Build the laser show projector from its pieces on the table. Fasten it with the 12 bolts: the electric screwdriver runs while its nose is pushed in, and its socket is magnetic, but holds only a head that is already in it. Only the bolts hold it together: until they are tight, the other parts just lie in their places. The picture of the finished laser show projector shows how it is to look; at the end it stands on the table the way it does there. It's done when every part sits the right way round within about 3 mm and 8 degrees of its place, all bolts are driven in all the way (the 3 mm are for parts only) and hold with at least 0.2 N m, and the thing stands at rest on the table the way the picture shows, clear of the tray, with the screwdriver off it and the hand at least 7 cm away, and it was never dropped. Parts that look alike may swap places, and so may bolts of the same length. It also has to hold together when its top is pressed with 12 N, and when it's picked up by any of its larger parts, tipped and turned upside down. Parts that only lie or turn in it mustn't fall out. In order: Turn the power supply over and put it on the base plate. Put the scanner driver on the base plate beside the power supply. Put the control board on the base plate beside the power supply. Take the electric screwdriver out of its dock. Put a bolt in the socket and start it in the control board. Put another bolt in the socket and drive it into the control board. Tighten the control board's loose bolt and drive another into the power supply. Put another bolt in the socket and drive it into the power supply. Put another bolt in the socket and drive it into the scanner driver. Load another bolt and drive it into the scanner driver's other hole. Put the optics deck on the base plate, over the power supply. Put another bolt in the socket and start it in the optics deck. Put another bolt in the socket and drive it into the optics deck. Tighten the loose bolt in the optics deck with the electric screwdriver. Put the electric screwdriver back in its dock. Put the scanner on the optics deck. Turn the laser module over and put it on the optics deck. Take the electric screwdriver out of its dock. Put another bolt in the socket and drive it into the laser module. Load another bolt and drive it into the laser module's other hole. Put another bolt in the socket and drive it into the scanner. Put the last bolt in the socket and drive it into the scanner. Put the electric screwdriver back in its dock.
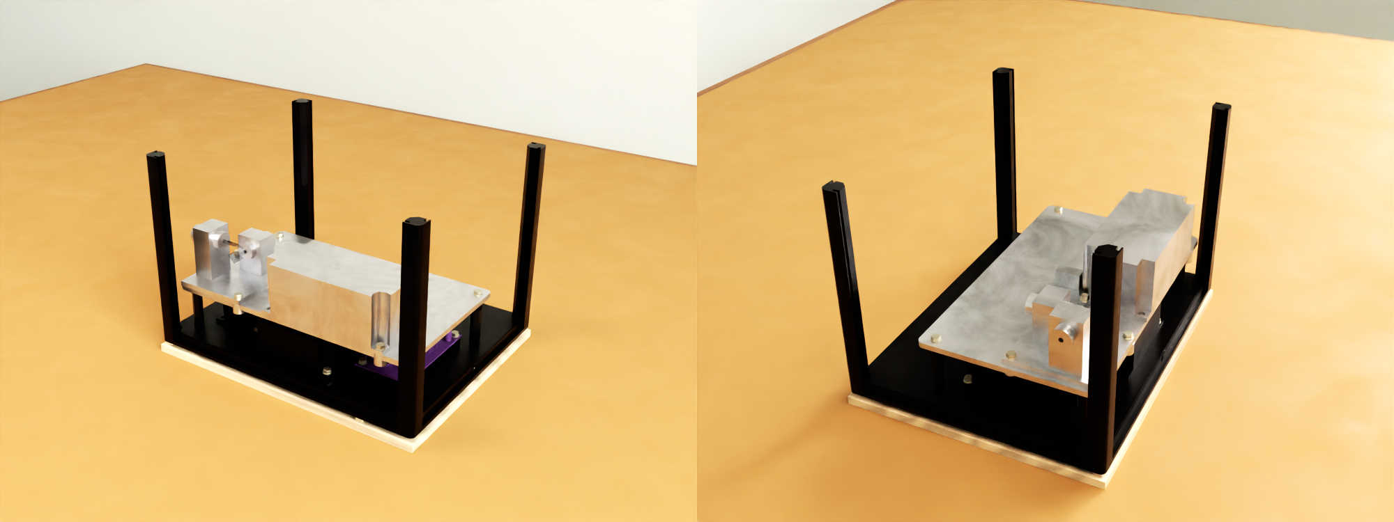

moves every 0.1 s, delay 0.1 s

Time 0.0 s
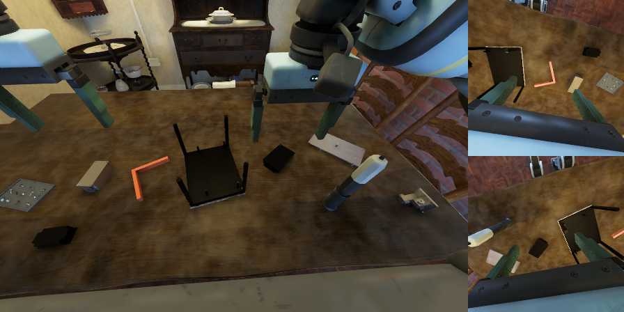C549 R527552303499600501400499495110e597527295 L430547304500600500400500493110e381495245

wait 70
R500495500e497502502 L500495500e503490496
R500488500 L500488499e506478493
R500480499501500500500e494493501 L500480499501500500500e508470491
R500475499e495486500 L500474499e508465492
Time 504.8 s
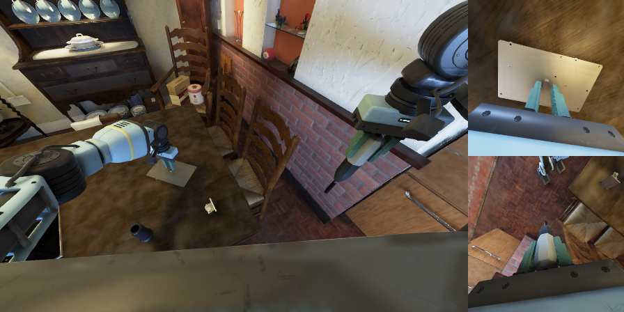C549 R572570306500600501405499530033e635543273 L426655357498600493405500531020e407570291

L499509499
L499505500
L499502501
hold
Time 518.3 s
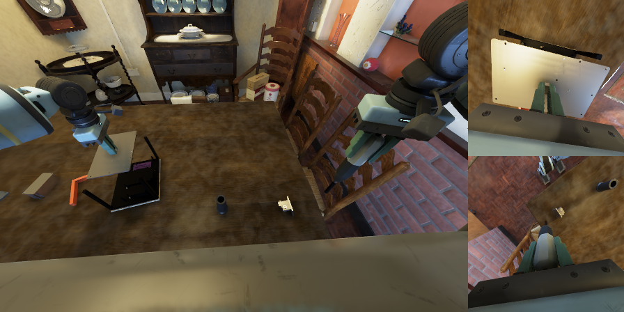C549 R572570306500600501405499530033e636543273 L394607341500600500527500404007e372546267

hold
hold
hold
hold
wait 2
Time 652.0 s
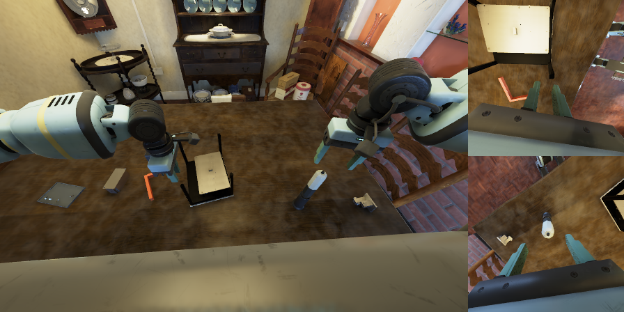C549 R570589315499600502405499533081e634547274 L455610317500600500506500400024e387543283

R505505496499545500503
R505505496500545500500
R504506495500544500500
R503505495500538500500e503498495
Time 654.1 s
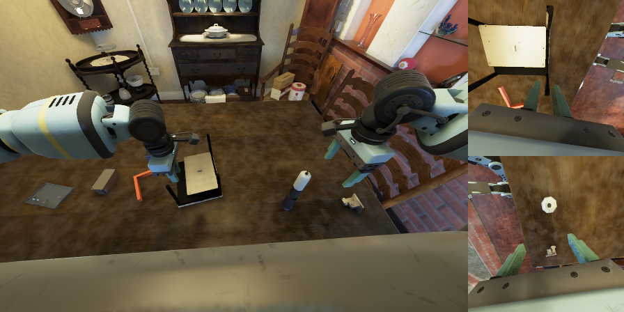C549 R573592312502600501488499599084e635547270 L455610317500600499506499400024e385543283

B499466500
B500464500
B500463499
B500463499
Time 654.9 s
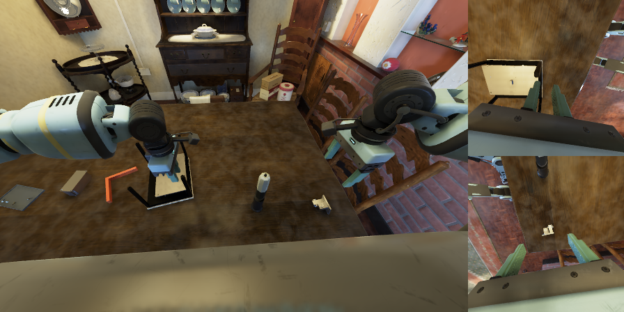C549 R573592312501600501488499599084e635547270 L455610317500600499506499400024e385543283

B500470499
B500473500
B500477500
B500481500
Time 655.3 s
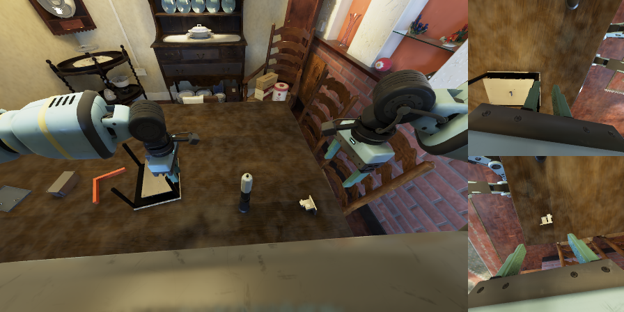C549 R573592312501600501488499599084e635547270 L455610317500600499506499400024e385543283

B500485500
B500489500
B500494500
hold
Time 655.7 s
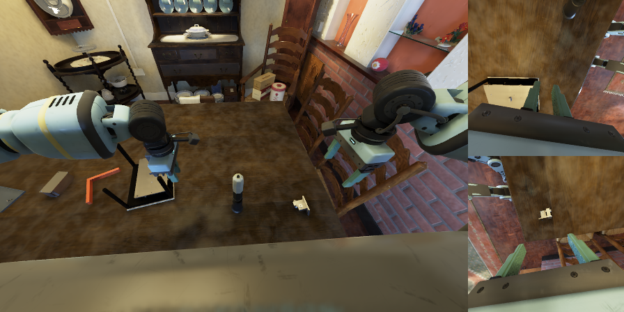C549 R573592312501600501488499599084e636547270 L455610317500600499506499400024e386543283

hold
hold
hold
hold
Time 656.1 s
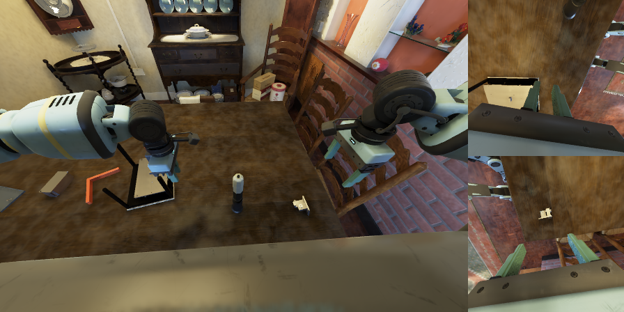C549 R573592312502600501488499599084e637547270 L455610317500600499506499400024e387543283

hold
hold
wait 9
R500502500
R500506500
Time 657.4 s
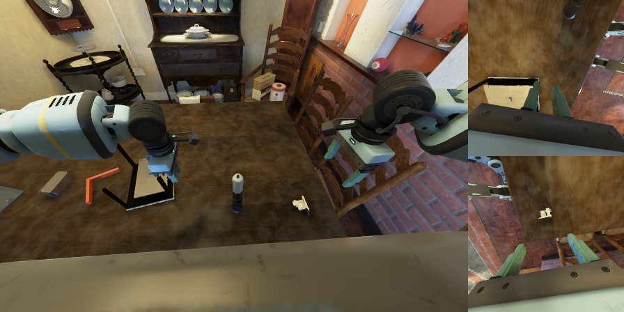C549 R573592312501600501488499599084e637547270 L455610317500600499506499400024e387543283

R501513500
R501520499
R501530499
R502541499
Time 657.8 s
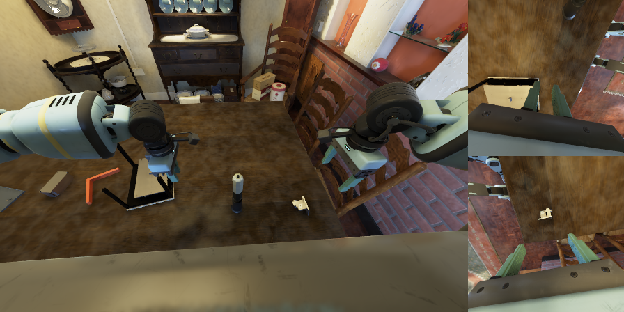C549 R573599311502600501488499599084e637549270 L455610317500600499506499400024e387543283

R502546499
R501546498
R500544499
R499542500
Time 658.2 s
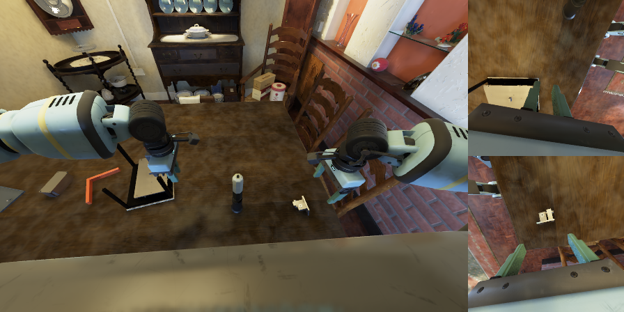C549 R574619311502600501488499599084e637555269 L455610317500600499506499400024e387543283

R500537500e498509502
R501531499
R501523500
R501515500500500501500
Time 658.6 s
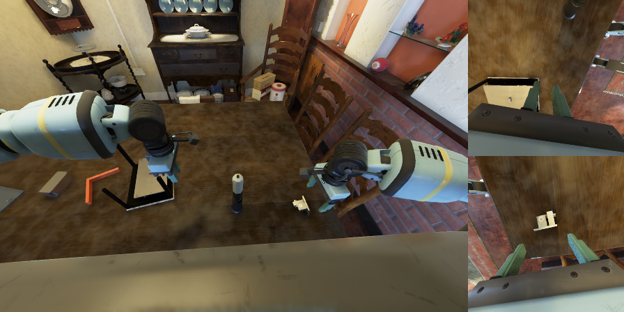C549 R574634311502600501488499599084e636560269 L455610317500600499506499400024e387543283

R501508501
hold
hold
hold
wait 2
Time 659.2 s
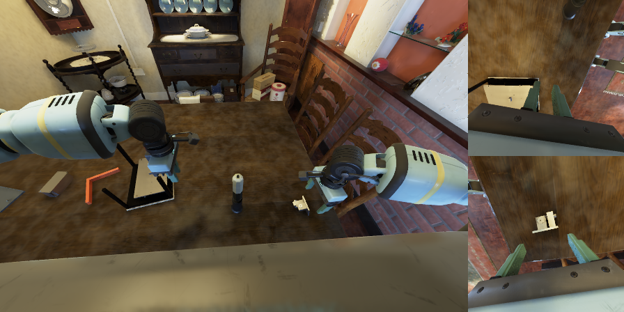C549 R575637311501600501488499599084e636561269 L455610317500600499506499400024e387543283

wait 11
R499502500500500500487
R499506500
R500511500500500500488
R500517500
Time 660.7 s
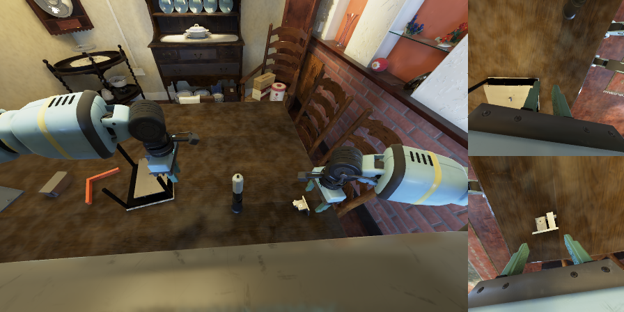C549 R574639311501600501488499599070e636562270 L455610317500600499506499400024e387543283

R500522500
R500524501
R500524501
R501524500
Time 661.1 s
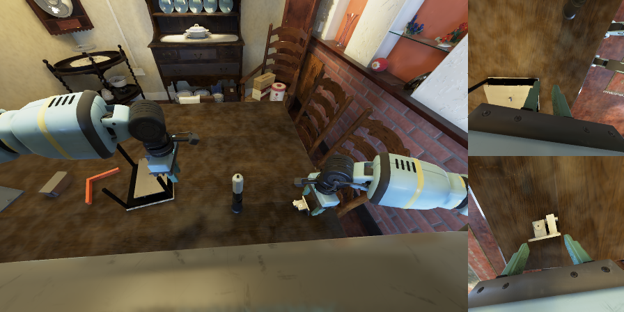C549 R574648311501600501488499599070e634566270 L455610317500600499506499400024e387543283

R501523500
R500520501
R499517501
R499511501
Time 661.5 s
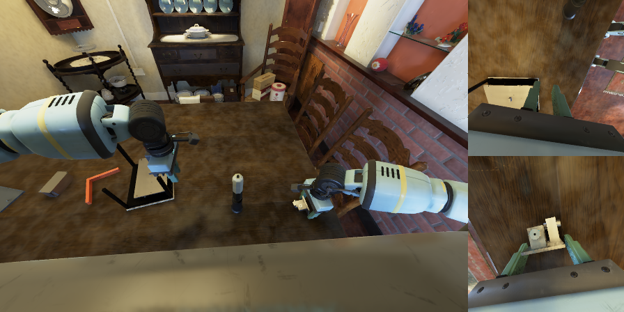C549 R575658311501600501489499599070e632570271 L455610317500600499506499400024e387543283

R500506500
R501502499
hold
hold
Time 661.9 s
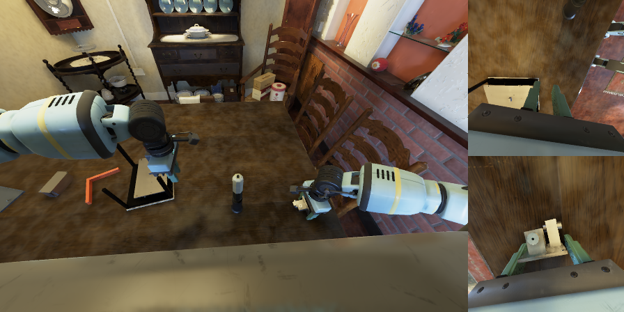C549 R574660311501600501488499599070e631571272 L455610317500600499506499400024e387543283

R500500500500500500460
R500500500500500500460
R500500500500500500460
R500500500500500500490
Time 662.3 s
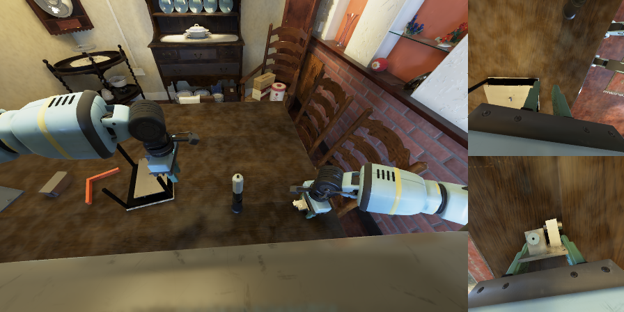C549 R574660311501600501488499599058e631571272 L455610317500600499506499400024e387543283

R500500500500500500490
R500500500500500500490
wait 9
R500498500
R500496500
R499493500
R499489500
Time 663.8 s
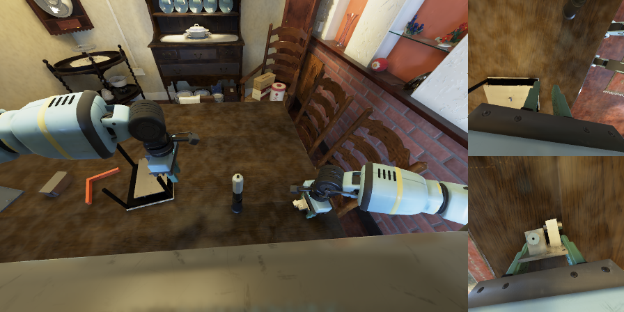C549 R574659311501600501488499599058e631571272 L455610317500600499506499400024e387543283

R500486500
R500485500
R500487500e502492500
R500491500
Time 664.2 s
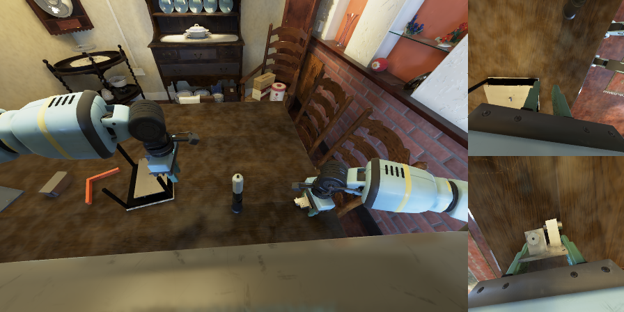C549 R574653311501600501488499599058e633569271 L455610317500600499506499400024e387543283

R500496500
R500499500
hold
hold
hold
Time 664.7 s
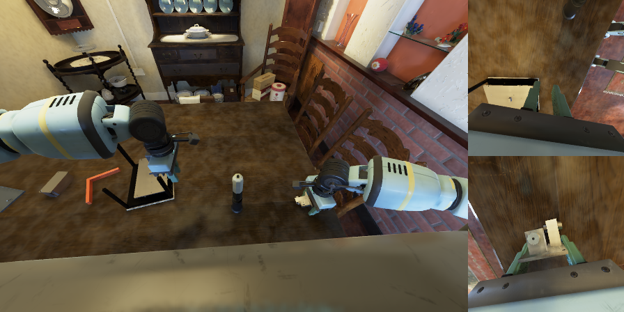C549 R574652311501600501488499599058e633567271 L455610317500600499506499400024e387543283

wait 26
L500500500500500500505
R498497500 L502497500500500497500
R496494499500501501500 L505493500500500494504
R491488501500501503500 L511486501501500488500
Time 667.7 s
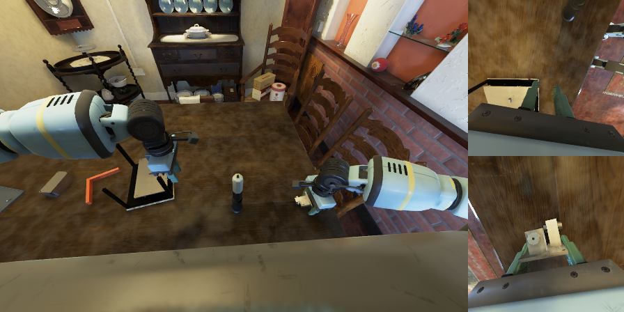C549 R574651311501600501489499599058e633567271 L455609317503600500506499400033e386543282

R486483503500500505500 L517479501501500482505
R480475503500500506500 L524471502502500475500
R475469503499501507500 L530464503502500470505
R470463504499501509500 L533458503502501466500
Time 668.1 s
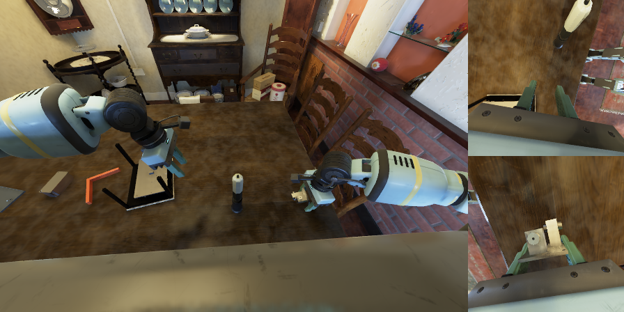C549 R567642312493600501490498599058e633566272 L464599318533594502506500400043e381545278

R467460504499501510500 L534455503502501464503
R465458505499501511500 L532453502502500464500e490514488
R466459505499501510500e493490513 L529454501502500466500
R466460506499500510500 L524459501502500470500
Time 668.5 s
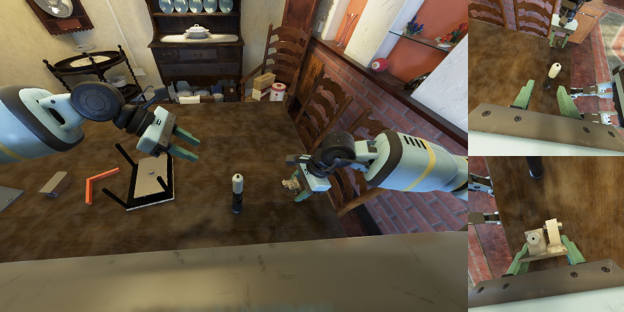C549 R552625314478598500492498600058e631563276 L478579319575566504505500400046e376550272

R466459507499501511500 L519465501501500475500
R464463505499501511500 L514476500501500482500
R462466505499501510500 L509486500501500488500
R459469505499501510500 L505493499500500493500
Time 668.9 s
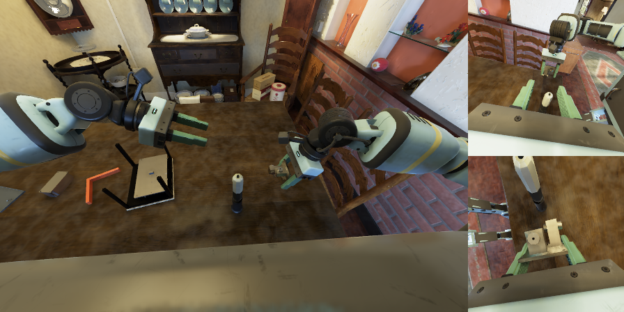C549 R537608317464593499493498600058e627559282 L486566319592538505505501400046e375557270

R456469506499501511500e480495521
R455469506499501511500
R456470505499501510500
R459471505500501510500
